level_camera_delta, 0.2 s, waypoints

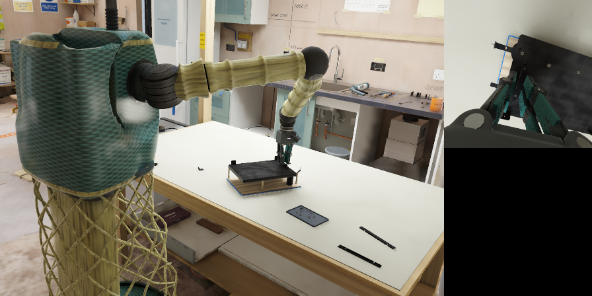R 330 687 1782, 0 100 0, -93 0 -36, 18. Base. Camera 800, 1 34 94, 100 -4 0

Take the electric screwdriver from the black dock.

R501489500500500500500 B500500500
